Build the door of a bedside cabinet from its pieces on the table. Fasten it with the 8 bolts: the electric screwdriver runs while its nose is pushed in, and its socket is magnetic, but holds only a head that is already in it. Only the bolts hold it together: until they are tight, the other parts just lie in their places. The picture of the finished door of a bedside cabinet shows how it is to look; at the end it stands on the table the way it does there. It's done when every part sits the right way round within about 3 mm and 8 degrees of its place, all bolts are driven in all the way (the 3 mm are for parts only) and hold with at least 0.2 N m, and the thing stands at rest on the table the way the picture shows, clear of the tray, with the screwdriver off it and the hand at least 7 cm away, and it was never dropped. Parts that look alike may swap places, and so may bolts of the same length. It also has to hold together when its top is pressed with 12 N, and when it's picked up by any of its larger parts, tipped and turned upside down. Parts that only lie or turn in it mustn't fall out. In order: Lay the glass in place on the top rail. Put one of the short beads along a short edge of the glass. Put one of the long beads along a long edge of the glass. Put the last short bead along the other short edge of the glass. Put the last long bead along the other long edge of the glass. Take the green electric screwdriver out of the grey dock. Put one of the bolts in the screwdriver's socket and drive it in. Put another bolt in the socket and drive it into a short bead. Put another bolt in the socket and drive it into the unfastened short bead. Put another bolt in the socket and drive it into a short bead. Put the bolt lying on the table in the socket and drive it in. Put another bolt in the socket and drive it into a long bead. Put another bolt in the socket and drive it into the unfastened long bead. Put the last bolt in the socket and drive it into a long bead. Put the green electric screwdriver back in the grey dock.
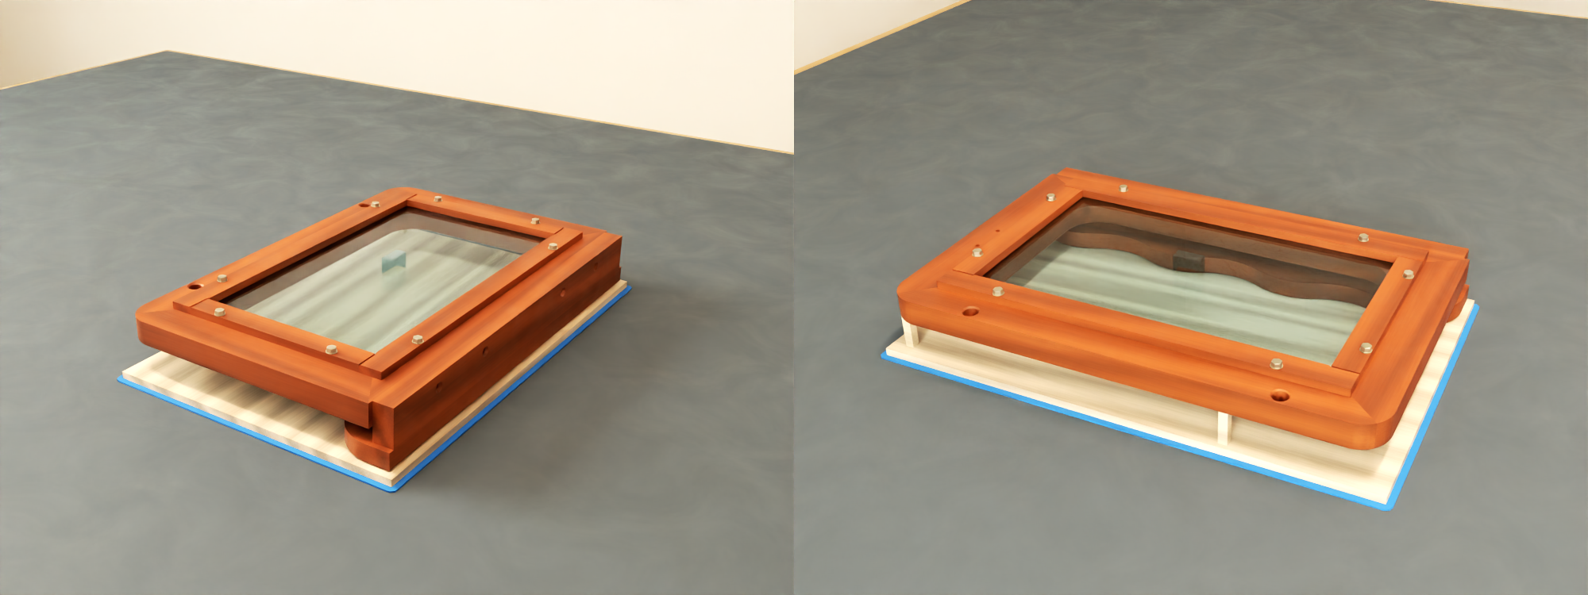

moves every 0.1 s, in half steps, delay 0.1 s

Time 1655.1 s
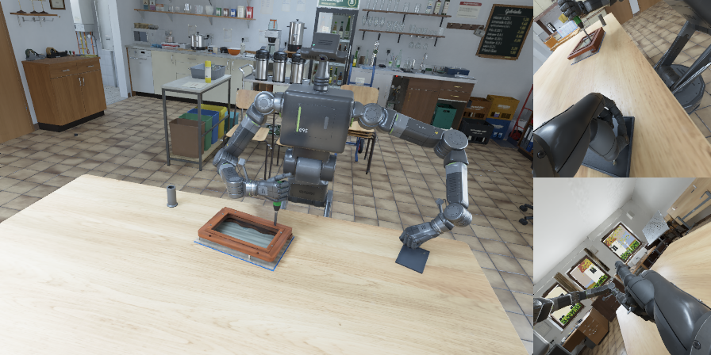C527 R535637515591494540539482410000t566595579i522537566m505533561r489531561l473535568e462654591 L655693499502599516600499494000t518459605i520448607m507457564r490459557l479459552e689601546

L498502496m500499499l500499499
L497502490m500499499r500498499
L497500482i501505498
L496500478r500499499
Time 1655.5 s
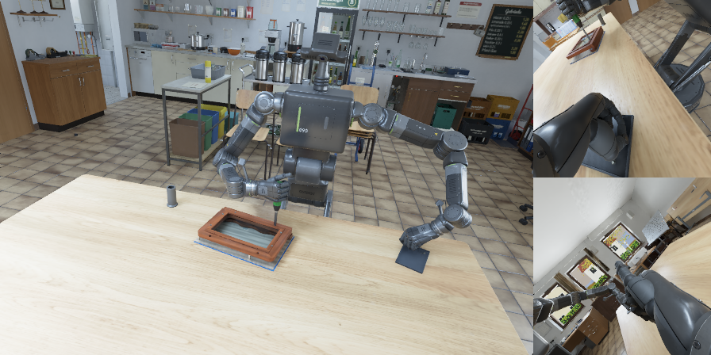C527 R535637515591494540539482410000t566595579i522537566m505533561r489531561l473535568e462654591 L655693498502599516600499494000t517458605i519448607m507455563r490458556l478458551e689602545

L496500478
L496500478
L498500476t501495497
L498500476
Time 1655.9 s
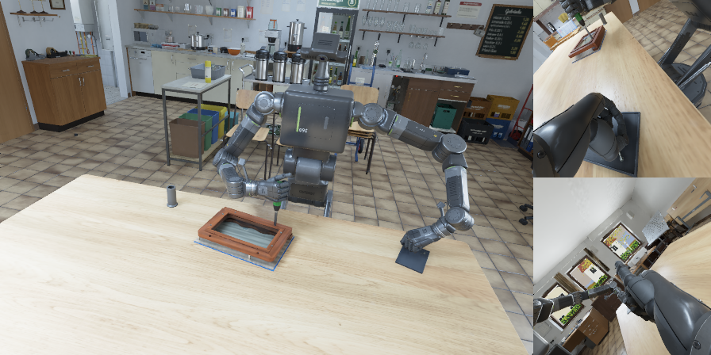C527 R535637515591494540539482410000t566595579i522537566m505533561r489531561l473535568e462654591 L654693494502599516600499494000t518459606i519448607m507455563r490457556l478458551e687605543

L498500476
L496498476
L498498476
L496498476
